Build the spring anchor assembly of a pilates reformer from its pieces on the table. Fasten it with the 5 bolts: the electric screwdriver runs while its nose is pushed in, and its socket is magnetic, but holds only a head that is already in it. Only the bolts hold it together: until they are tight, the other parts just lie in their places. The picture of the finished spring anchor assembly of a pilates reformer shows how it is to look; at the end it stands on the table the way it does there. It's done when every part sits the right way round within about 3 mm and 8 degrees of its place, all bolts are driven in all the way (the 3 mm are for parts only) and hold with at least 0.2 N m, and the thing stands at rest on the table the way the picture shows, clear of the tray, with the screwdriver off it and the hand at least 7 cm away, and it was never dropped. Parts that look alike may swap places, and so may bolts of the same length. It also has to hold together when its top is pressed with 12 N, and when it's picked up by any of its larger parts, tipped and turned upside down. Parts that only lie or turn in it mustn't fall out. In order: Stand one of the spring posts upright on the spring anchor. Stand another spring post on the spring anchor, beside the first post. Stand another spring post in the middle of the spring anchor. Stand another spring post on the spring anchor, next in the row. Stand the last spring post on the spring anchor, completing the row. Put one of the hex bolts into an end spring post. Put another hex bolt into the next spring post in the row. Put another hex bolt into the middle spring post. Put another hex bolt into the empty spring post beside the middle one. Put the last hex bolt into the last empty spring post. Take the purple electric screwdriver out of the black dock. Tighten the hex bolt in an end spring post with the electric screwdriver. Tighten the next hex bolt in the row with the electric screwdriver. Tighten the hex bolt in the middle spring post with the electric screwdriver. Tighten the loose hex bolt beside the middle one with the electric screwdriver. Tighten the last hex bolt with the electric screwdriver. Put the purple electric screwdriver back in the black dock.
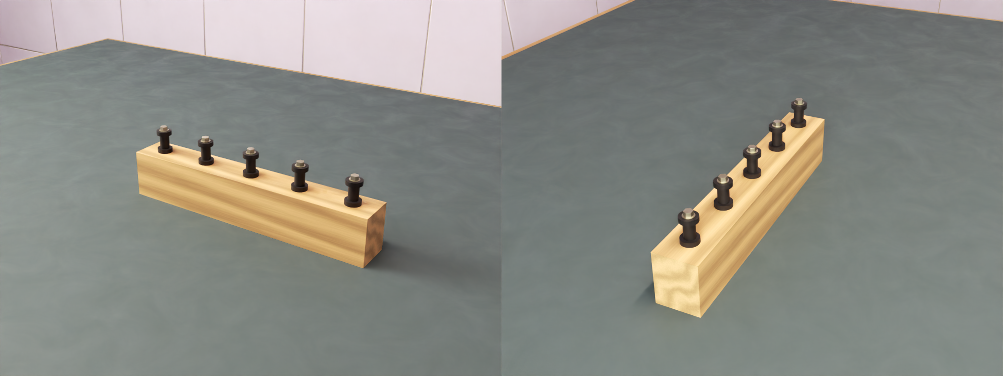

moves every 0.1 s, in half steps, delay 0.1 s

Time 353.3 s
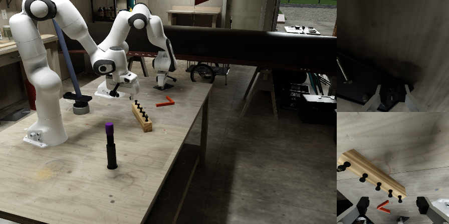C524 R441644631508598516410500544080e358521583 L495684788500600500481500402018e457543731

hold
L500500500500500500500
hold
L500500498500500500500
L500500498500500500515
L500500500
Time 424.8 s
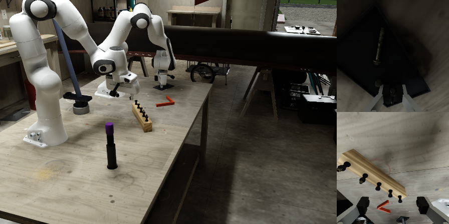C524 R441644631508598516410500544080e358521583 L491684796499600500522500402011e459543736

L492478468496506496500e464472500
L489482451492510495500
L488484441487516491500
L488488443481522487500
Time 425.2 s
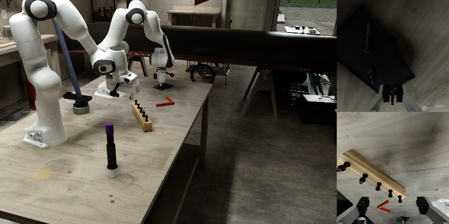C524 R441644631508598516410500544080e358521583 L489679790502600497517496402011e451536737

L489490445477524485500
L489494449477526487500
L491494448477526489500
L491492446477526489500
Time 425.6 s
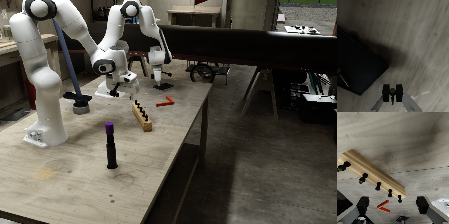C524 R441644631508598516410500544080e358521583 L487676777510598481498481402011e442530745

L491492444477526489500
L489494445477528489500
L487494445477528491500
L485492447477528491500
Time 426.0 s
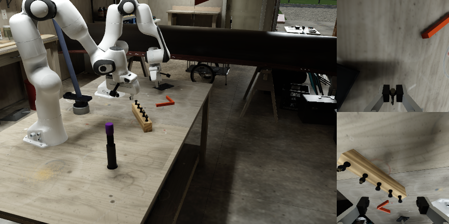C524 R441644631508598516410500544080e358521583 L485675765512592463476467409011e437527750

L485492447477530491500
L485494445480530493500
L484494443480530495500
L484494443480530493500
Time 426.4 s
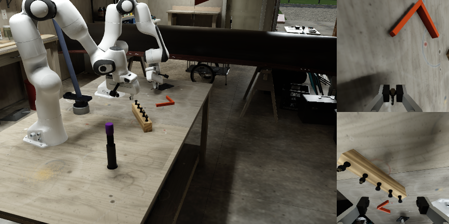C524 R441644631508598516410500544080e358521583 L481674753507584447454455423011e435526752

L486494443480530493500
L486494441480530495500
L486494441480532495500
L486494439480532495500
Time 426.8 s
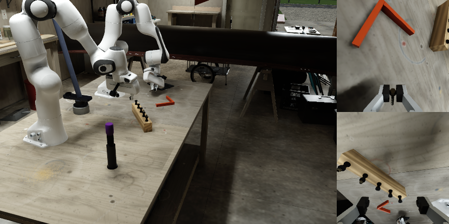C524 R441644631508598516410500544080e358521583 L478672740497575434436448443011e436527750

L486492441482532495500
L486490443482532495500
L486490443482530495500
L484490441482530495500
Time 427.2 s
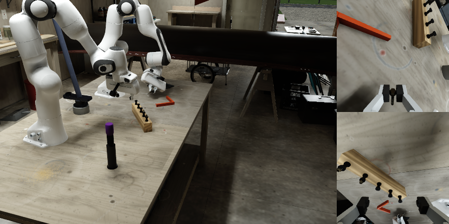C524 R441644631508598516410500544080e358521583 L475671727483565426423444469011e439528746

L486488439482532495500e508508471
L488484437484532495500
L490482435484532495500
L490482436482532495500
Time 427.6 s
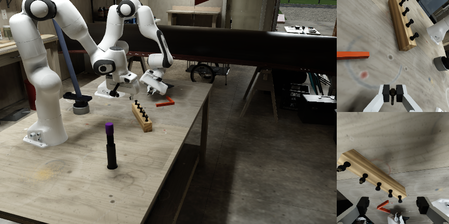C524 R441644631508598516410500544080e358521583 L472668713467557424416445495011e440530740

L490478436482532495500
L492474436482530495500
L492474436480530493500
L494474436480530493500
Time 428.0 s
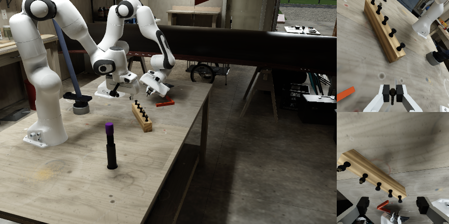C524 R441644631508598516410500544080e358521583 L470663699451548428417450523011e441531736

L494474438480528495500
L496474440478528495500
L496476440476528496500
L494478438476528498500
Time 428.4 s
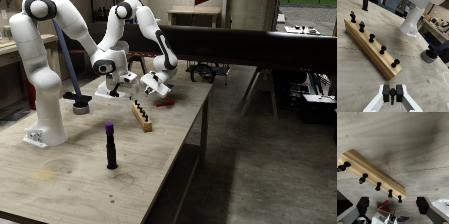C524 R441644631508598516410500544080e358521583 L469657685437540433423460549011e442533731

L490478438476526498500
L490480436476526498500
L492484434474524500500e514526461
L490486435472524502500
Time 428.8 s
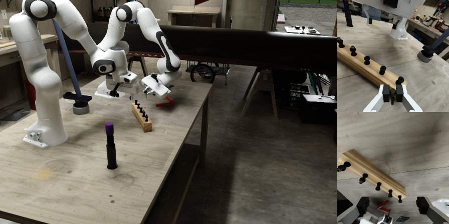C524 R441644631508598516410500544080e358521583 L467652672424530442435473571011e445537726

L488488435472522504500
L488488431472522506500
L486492431474518506500
L486498433480514505500
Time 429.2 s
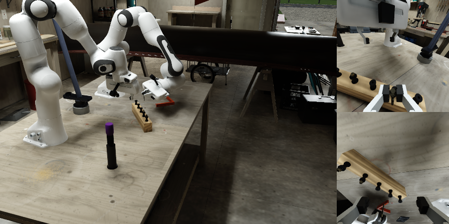C524 R441644631508598516410500544080e358521583 L464650657414517452450488586011e449544717

L488504443486508505500
L491510454
L496514470498500500500
L497518486
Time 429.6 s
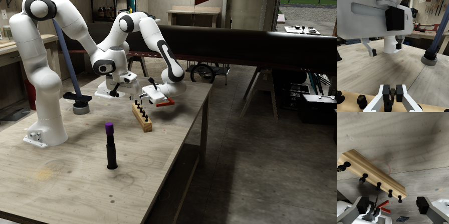C524 R441644631508598516410500544080e358521583 L462650644410510457457497590011e452551711

L500516496
L500508500
hold
hold
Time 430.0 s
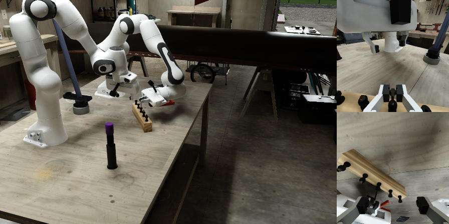C524 R441644631508598516410500544080e358521583 L462653642410510457457497590011e453553710

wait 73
L498502500
L498504498
L498504498
L500502500
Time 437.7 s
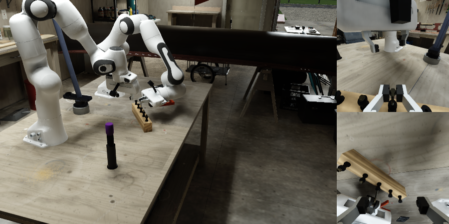C524 R441644631508598516410500544080e358521583 L461653642410510457457497590011e453553710

L500502502
hold
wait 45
L500502500
L500504500
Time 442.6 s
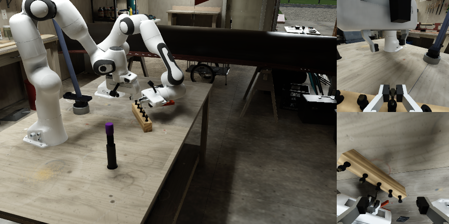C524 R441644631508598516410500544080e358521583 L461654642410510457457497590011e453553710

hold
L500502498
hold
hold
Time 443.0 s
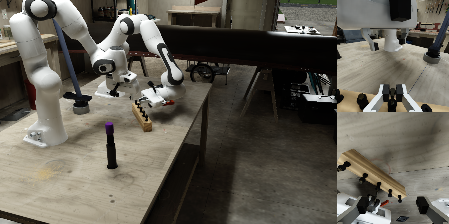C524 R441644631508598516410500544080e358521583 L461654642410510457457497590011e453554709

hold
hold
hold
L500502500
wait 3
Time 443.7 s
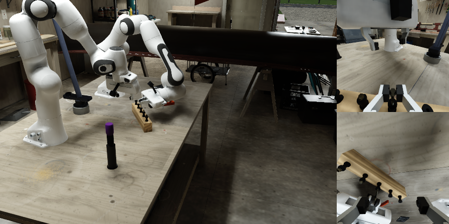C524 R441644631508598516410500544080e358521583 L461655642410510457457497590011e453554709

L500502502
hold
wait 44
L500504500
L500508500
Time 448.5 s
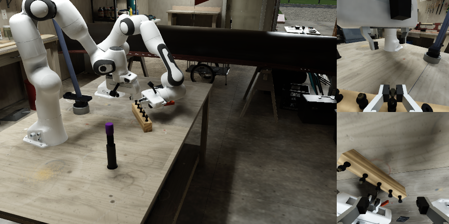C524 R441644631508598516410500544080e358521583 L461655642410510457457497590011e453554709

L500510500
L500510500
L500512500
L500512498
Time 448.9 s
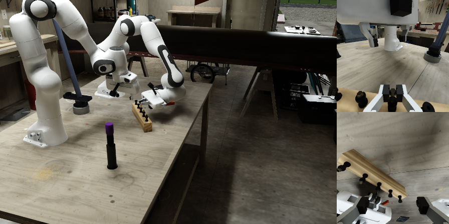C524 R441644631508598516410500544080e358521583 L461657642410510458457497590011e454555709

L500512498
L500510500
L502510500
L502510500
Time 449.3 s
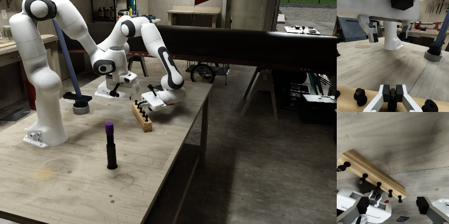C524 R441644631508598516410500544080e358521583 L461659642410510458457497590011e455557708

L500510500
L500510500
L500508500
L500504502
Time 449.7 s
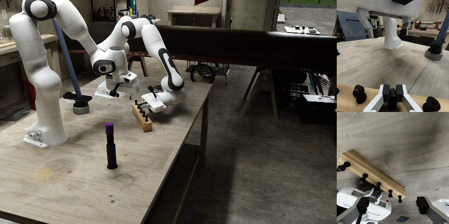C524 R441644631508598516410500544080e358521583 L461662642410510458457497590011e455559707

Le496502494
hold
hold
hold
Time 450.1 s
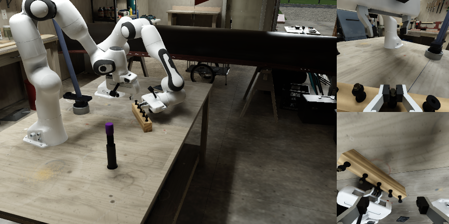C524 R441644631508598516410500544080e358521583 L461662642410510457457497590011e455559706

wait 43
L500500500500500500514
hold
hold
hold
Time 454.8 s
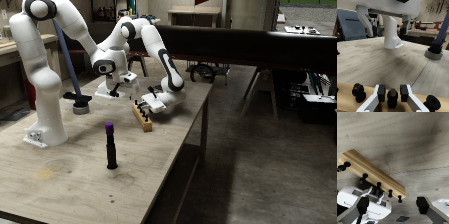C524 R441644631508598516410500544080e358521583 L461662642410510457457497590025e455559706

hold
L502494502
L506482504
L513476509
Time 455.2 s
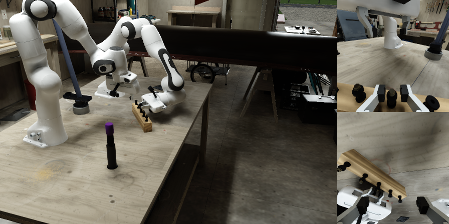C524 R441644631508598516410500544080e358521583 L461661643410510457457497590025e455559706

L515478519
L518484537500500496500
L521486555500500492500
L525494573501500486500
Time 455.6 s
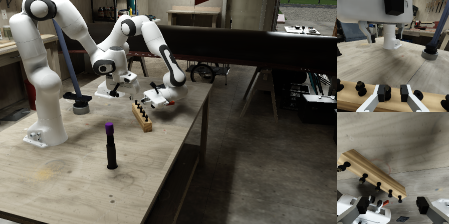C524 R441644631508598516410500544080e358521583 L465657648410512457457498590025e455555710

L526502589503502478500
L526508597504504472500
L528514598504504470500
L528520596504504470500e482468525
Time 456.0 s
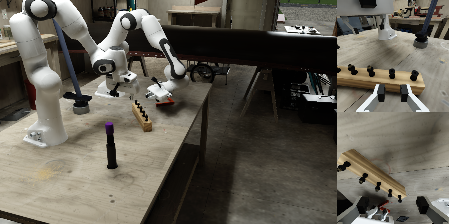C524 R441644631508598516410500544080e358521583 L472658670414530459458505591025e452546719

L528522598506504470493
L526522599506504468500
L528522600506506468500
L526524599506506470500
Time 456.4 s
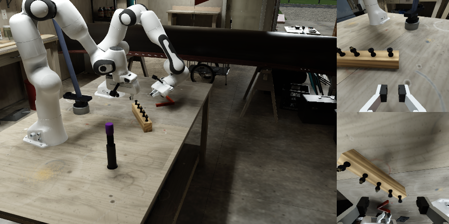C524 R441644631508598516410500544080e358521583 L477662689422548461461511591018e449541723

L524528599506506470500
L524530599506506470500
L526528597508508471500e493490514
L528526596508508471500
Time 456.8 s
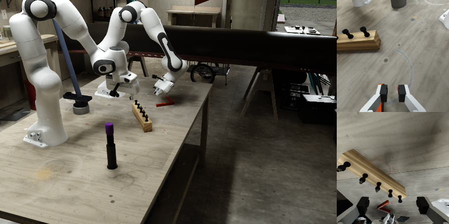C524 R441644631508598516410500544080e358521583 L483669714434567467469515594018e447536730

L528526598508508469500
L528526600508508469500
L526524599508508471500
L522524599508508471500
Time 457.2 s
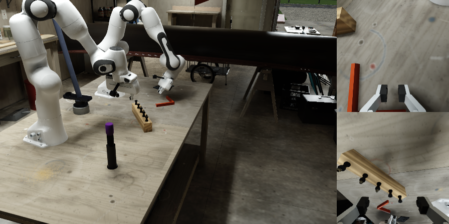C524 R441644631508598516410500544080e358521583 L488673732446580473477517596018e447535733

L520522599510508471500
L522518599510508471500e503498512
L524512599510508471500
L522506601512508471500
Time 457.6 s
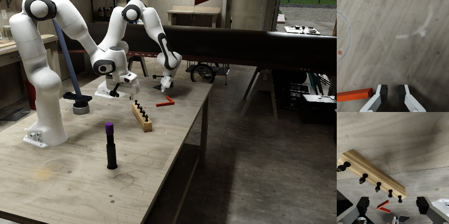C524 R441644631508598516410500544080e358521583 L493678754463591481486515598018e448534737

L519502605514508471500
L516496603514508471500
L516492603512508471500
L520490601512508473500
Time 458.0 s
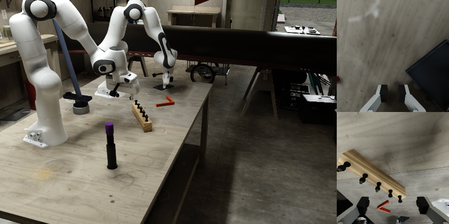C524 R441644631508598516410500544080e358521583 L497677776482598491495508600018e449534743

L518492599512508475500
L516496589511506479500e517508523
L511500577509502485500
L510504558505502492500
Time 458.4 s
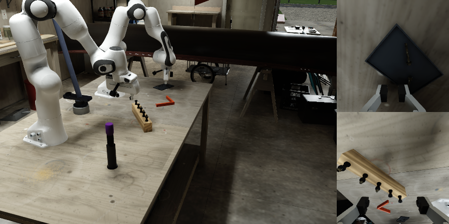C524 R441644631508598516410500544080e358521583 L500676796498600499501501600018e451534750

L506508538
L503514522502500498500
L503520510
L502518504
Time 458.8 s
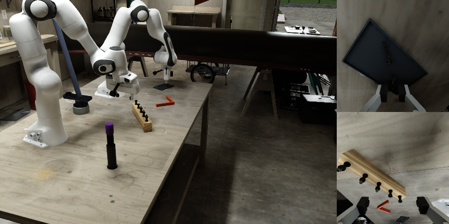C524 R441644631508598516410500544080e358521583 L501678804500600500502500600018e455537753

hold
hold
hold
hold
hold
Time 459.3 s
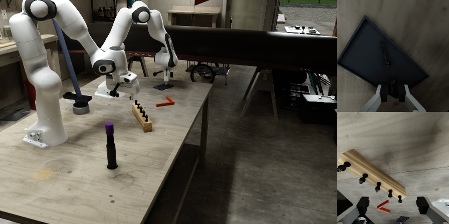C524 R441644631508598516410500544080e358521583 L502680804501600501501499600018e457538753

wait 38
L500502498
L500508498
L498514500
L498514500
L500512500
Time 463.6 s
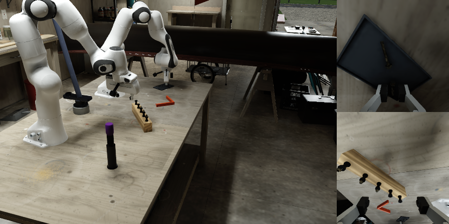C524 R441644631508598516410500544080e358521583 L501681804501600501501499600018e458539754

L500510500
L500508502
L500506500
hold
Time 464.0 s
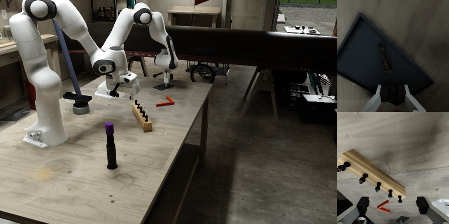C524 R441644631508598516410500544080e358521583 L501684804501600501501499600018e460541754

L498504500
hold
hold
L500500500
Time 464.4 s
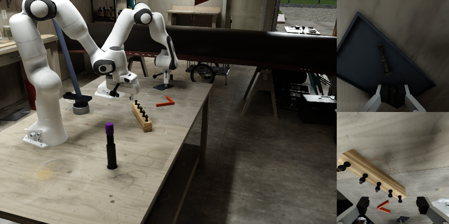C524 R441644631508598516410500544080e358521583 L501685804500600501501499600018e461541755

L500502500
L500502500500500500482
L500502498
hold
hold
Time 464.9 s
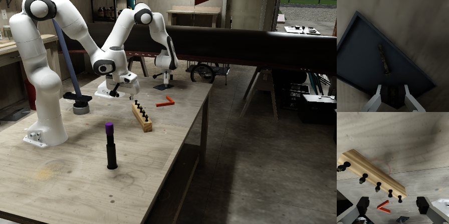C524 R441644631508598516410500544080e358521583 L501685804501600501501499600011e461541755

hold
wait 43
L500496502
L500486502
L502476496
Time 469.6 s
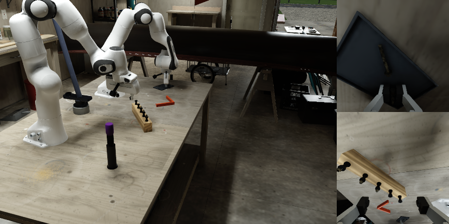C524 R441644631508598516410500544080e358521583 L501685804501600501502499600011e461541755

L499472486500500502500
L496474472498498504500
L493480450496498506500
L490486431495496510500
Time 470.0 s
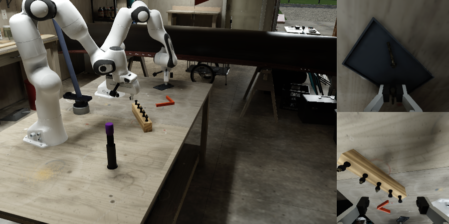C524 R441644631508598516410500544080e358521583 L501679801499600500501500600011e455537752

L485492413489494519500
L480496403486492525500
L478498397484490529500
L477498395484490529500e488496473
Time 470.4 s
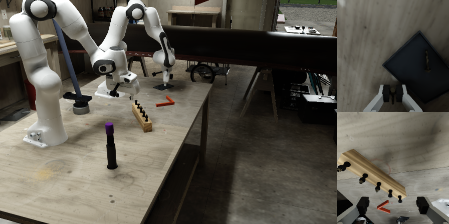C524 R441644631508598516410500544080e358521583 L498677783487599493495507600011e449533746

L480496397484490529500
L478494399486490529500
L476494401486490529500
L474492399486490529500
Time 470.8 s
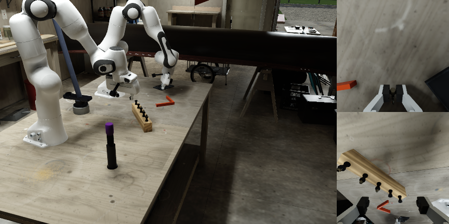C524 R441644631508598516410500544080e358521583 L493676760468593481485515598011e447533741

L472488400486490529500
L470482400488492529500
L466480402488490529500
L464476404488490531500e497504480
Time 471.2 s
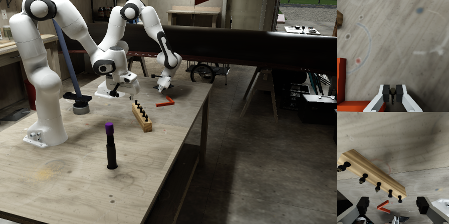C524 R441644631508598516410500544080e358521583 L486674739451582470474519595011e446533738

L466468406490490531500
L466464408490492531500
L466466410490492531500
L466470410490492531500
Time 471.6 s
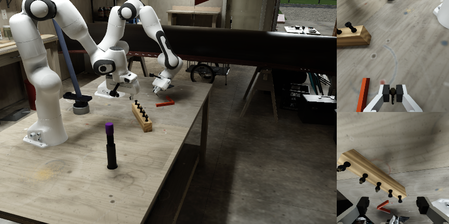C524 R441644631508598516410500544080e358521583 L478668718437567461463518591011e444533735

L468470408490492533500
L472468404490492533500
L470470404490492533500
L468472404490494533500
